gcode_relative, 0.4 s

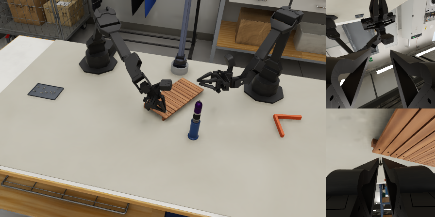R 405 -4 57, -2 59 -80, -100 1 3, 6. L 333 134 196, 34 -94 1, 91 33 26, 36. Camera 1261 138 887, -72 -12 -69, -21 98 4

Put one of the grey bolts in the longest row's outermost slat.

T1 G91 G1 X-0.7 Y-0.4 Z-1.3 A0.0 B0.0 C0.2 S1.7
